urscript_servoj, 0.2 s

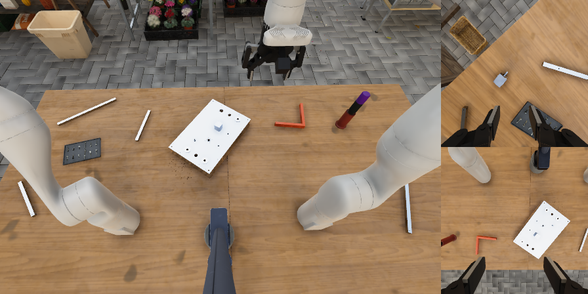R joints 8 6 -29 84 3 91 144, 350 -140 401, 0 0 -100, 0 100 0, 85. L joints -31 38 32 90 -23 58 20, 378 717 139, 0 0 -100, 76 -65 0, 46. Camera -94 -2 808, 49 -1 -87, -2 -100 0
servoj([0.1358, 0.1000, -0.4989, 1.4690, 0.0482, 1.5845, 2.5101]) # right
rq_move(0) # right
servoj([-0.5382, 0.6644, 0.5623, 1.5757, -0.3936, 1.0200, 0.3540]) # left
rq_move(116) # left

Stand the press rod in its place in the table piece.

servoj([-0.5144, 0.6939, 0.6213, 1.5682, -0.4479, 1.0296, 0.1401]) # left
